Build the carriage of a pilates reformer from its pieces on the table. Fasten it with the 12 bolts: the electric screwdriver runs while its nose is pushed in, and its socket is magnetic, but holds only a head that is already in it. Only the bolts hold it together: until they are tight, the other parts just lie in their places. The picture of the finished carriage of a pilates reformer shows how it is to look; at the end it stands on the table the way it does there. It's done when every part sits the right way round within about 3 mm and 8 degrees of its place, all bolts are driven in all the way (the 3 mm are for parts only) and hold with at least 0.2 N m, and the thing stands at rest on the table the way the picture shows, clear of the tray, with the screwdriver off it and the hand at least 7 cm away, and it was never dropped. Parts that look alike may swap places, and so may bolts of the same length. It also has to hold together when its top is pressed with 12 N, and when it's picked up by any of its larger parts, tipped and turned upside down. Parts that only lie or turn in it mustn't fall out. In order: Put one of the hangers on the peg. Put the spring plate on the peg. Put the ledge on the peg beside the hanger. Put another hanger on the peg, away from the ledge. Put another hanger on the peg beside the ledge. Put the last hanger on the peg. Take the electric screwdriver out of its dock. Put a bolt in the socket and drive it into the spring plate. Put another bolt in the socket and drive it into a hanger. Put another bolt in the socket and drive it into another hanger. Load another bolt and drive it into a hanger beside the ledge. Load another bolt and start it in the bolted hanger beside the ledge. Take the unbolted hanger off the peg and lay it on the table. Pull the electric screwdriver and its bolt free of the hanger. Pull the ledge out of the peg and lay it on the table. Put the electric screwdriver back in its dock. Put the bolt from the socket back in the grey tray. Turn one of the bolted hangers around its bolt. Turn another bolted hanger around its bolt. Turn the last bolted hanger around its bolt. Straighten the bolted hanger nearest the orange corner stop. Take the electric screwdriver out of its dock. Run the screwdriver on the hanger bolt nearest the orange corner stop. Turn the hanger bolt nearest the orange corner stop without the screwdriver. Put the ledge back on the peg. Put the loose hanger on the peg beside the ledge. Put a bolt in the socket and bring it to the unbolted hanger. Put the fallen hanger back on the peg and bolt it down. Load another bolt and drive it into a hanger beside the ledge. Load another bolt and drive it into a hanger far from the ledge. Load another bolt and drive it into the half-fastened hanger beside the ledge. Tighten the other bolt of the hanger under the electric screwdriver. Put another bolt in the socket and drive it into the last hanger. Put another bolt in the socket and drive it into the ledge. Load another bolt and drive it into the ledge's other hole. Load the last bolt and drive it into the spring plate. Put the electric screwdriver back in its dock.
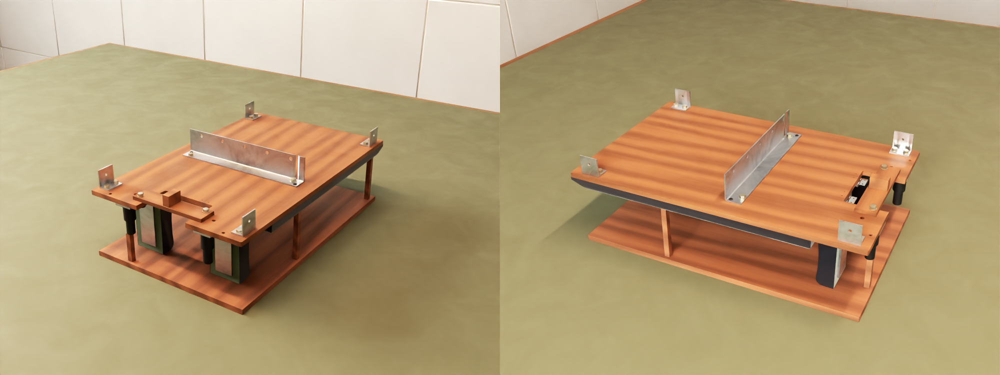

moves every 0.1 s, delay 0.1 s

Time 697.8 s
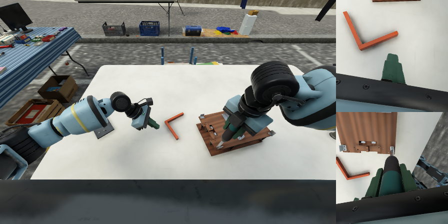C551 R557596307500600500550500413033e627556279 L495627330566575493489501401000e397583288

L551493484499499487500
L550494484499499488500e523515502
L550494484499500489500
L550493485499500490500
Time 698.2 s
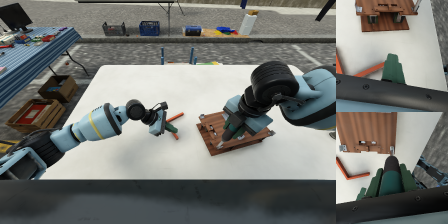C551 R557596307500600500550500413033e627556279 L517624323578562493490501401000e407590289

L550493485498499490500
L550492485499500490500
L548495485499500492500e532511501
L545498486500499493500
